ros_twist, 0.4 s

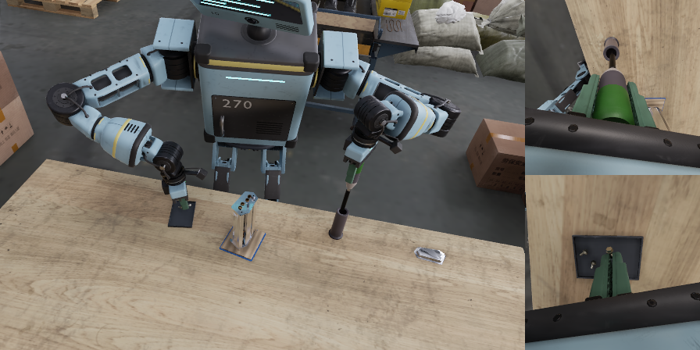R 307 -200 61, -5 16 -99, 97 25 0, 3. L 344 296 269, 0 0 -100, 82 -58 0, 36. Base. Camera 1179 -15 1007, -74 5 -67, -1 100 8

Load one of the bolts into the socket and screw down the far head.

right_twist: {linear: {x: 0.051, y: 0.058, z: 0.084}, angular: {x: 0.69, y: 0.19, z: 0.07}}
right_gripper: {position: 0.000}
left_twist: {linear: {x: 0.018, y: -0.168, z: 0.087}, angular: {x: 0.00, y: 0.00, z: 0.00}}
left_gripper: {position: 0.027}
cmd_vel: {linear: {x: 0.000, y: 0.000}, angular: {z: 0.000}}
